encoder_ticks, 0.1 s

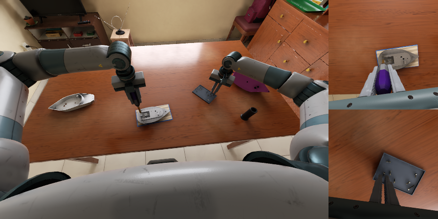R joints 58 54 -71 93 -109 83 -107, 595 -391 29, 0 1 -100, 59 81 0, 7. L joints 81 33 -88 123 -98 92 -83, 483 105 169, 0 0 -100, 13 -99 0, 29. Torso joints 726. Base. Camera 123 -8 675, 50 -5 -86, -9 -100 0
2703,2665,1236,3110,813,2987,831,7,2967,2419,1051,3446,928,3098,1107,29,726,0,0,2048

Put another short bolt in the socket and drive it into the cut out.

2697,2660,1234,3103,807,2981,844,9,2968,2418,1052,3446,930,3099,1107,19,726,0,0,2048
